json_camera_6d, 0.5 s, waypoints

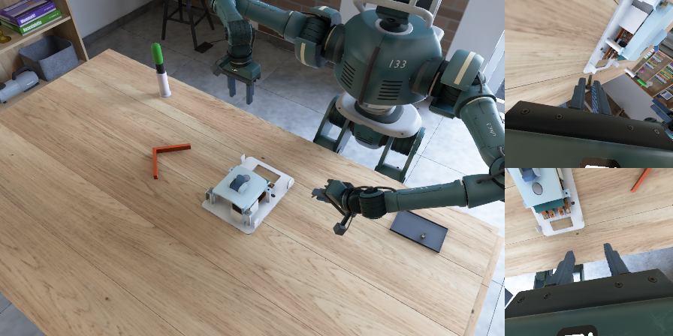R -34 -217 1212, 1 67 75, -82 -43 39, 53. L 193 78 1174, -50 -5 86, -66 -62 -42, 13. Base. Camera 1027, 0 -66 -75
{"right": {"position": [-0.034, -0.217, 1.212], "rotation": [-0.574, 0.614, -0.542, -0.819, -0.426, 0.385], "gripper": 0.053}, "left": {"position": [0.193, 0.078, 1.174], "rotation": [-0.558, 0.781, -0.279, -0.661, -0.622, -0.419], "gripper": 0.013}, "base": [0.000, 0.000, 0.000]}

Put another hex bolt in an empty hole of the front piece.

{"right": {"position": [-0.034, -0.217, 1.212], "rotation": [-0.574, 0.614, -0.542, -0.819, -0.426, 0.386], "gripper": 0.053}, "left": {"position": [0.137, 0.059, 1.179], "rotation": [-0.160, 0.987, 0.032, -0.765, -0.104, -0.636], "gripper": 0.000}, "base": [0.000, 0.000, 0.000]}
